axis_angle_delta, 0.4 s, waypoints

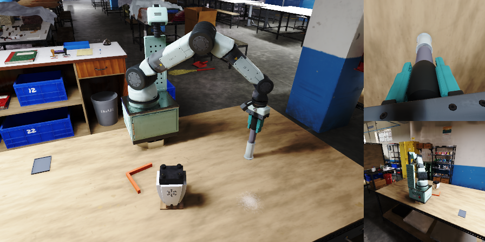R 338 418 179, 0 0 -100, -97 -26 0, 37. Camera 1102 -277 797, -79 33 -52, 38 93 1

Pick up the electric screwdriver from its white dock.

position: 0.0 0.0 3.1; rotation: -0.71 0.70 0.09 0.1; gripper: 0.0
